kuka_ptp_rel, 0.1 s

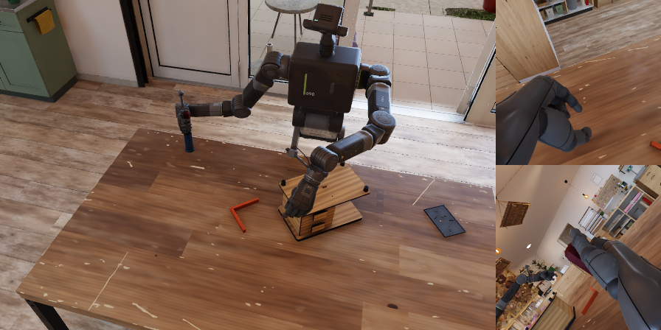R joints -7 27 70 68 127 -104 2, 224 -539 940, 31 93 21, 91 -36 21, 0, tips 64 96 79, 23 78 104, 5 82 110, -13 76 105, -32 67 91. L joints 91 8 -81 47 74 -52 50, 704 -19 1003, 0 -42 -91, -100 0 0, 15, tips 15 -26 125, 15 -68 126, 7 -43 74, -10 -41 66, -21 -39 59. Torso joints 282. Base. Camera 1602 102 2065, -70 -20 -69, -27 96 -1

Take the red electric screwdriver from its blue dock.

R: PTP_REL {A1 -0.17, A2 -0.26, A3 0.12, A4 0.52, A5 0.09, A6 0.09, A7 0.21}
R: SET_index({index_x 0.0, index_y 6.0, index_z 3.9})
R: SET_middle({middle_x 0.0, middle_y -1.6, middle_z -2.1})
R: SET_ring({ring_x 0.2, ring_y -2.1, ring_z -1.1})
R: SET_little({little_x -1.8, little_y 10.5, little_z 6.2})
L: PTP_REL {A1 0.01, A2 0.03, A3 -0.01, A4 0.08, A5 -0.03, A6 -0.01, A7 0.06}
SET_base({forward 0.0, left 0.1, turn_left 0.05})
